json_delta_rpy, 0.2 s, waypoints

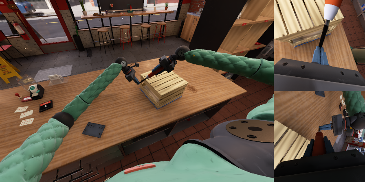R 645 -376 1095, 30 64 -71, 30 64 71, 30. L 697 -263 985, -25 -52 -82, -90 43 1, 2. Base. Head -21 46. Camera 138 -37 1521, 64 -25 -73, -36 -93 0

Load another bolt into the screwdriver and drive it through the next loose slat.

{"right": {"position": {"x": 0.9, "y": 1.8, "z": -2.4}, "rotation": {"roll": -0.3, "pitch": -0.2, "yaw": -0.2}, "grip": 0.19}, "left": {"position": {"x": 1.1, "y": -2.6, "z": 2.0}, "rotation": {"roll": -0.5, "pitch": 0.2, "yaw": -0.1}, "grip": 0.00}, "base": {"forward": 0.0, "left": -0.1, "turn_left": 0.0}}
